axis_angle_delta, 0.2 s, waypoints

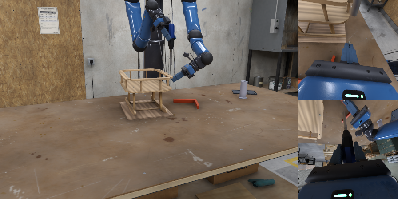R 588 -88 361, 50 37 -78, -60 80 0, 36. L 586 -66 127, -15 -83 -54, -98 18 1, 2. Base. Camera 1982 -561 406, -94 23 -26, 24 97 0

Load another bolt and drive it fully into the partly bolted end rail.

right position: -0.5 0.5 -3.3; rotation: 0.02 0.19 0.98 2.6; gripper: 0.0
left position: -0.1 0.0 0.1; gripper: 0.0
base: 0.0 0.0 0.0
